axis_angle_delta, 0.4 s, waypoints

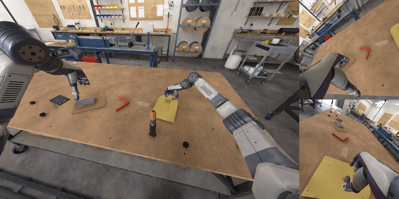R 677 -237 116, -9 20 -98, 64 76 10, 21, tips 17 22 107, 17 72 108, 7 43 75, -10 40 66, -21 39 60. L 538 229 339, -1 0 -100, -100 0 1, 96, tips 15 12 123, 21 -106 124, 4 -106 125, -13 -107 122, -28 -104 102. Base. Head -8 40. Camera 134 -12 587, 76 -11 -64, -14 -99 0

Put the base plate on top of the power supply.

right position: 1.6 0.6 -5.3; rotation: 0.21 -0.01 0.98 4.1; gripper: 0.0; thumb: 0.2 1.9 -0.6; index: 0.3 -1.7 -0.6; middle: 0.0 0.0 -0.5; ring: 0.0 0.0 -0.5; little: 0.1 0.0 -0.4
left position: 0.0 0.0 0.0; rotation: -0.98 0.15 -0.15 0.1
base: 0.0 0.0 0.0
head: 0.0 0.1
